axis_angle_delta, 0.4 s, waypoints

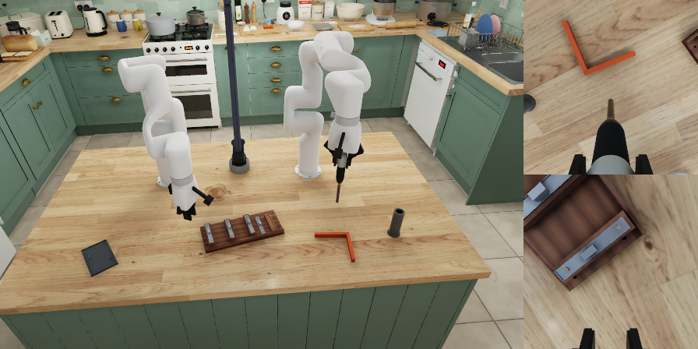R 462 -183 149, 0 0 -100, 90 -43 0, 22. L 446 367 327, 0 0 -100, -45 -89 0, 34. Camera 1444 44 1028, -80 4 -60, 7 100 -3

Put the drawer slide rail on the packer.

right position: -0.8 16.3 -2.1; rotation: 0.01 0.00 -1.00 27.3; gripper: 2.3
left position: 0.0 0.0 0.1; gripper: 0.0
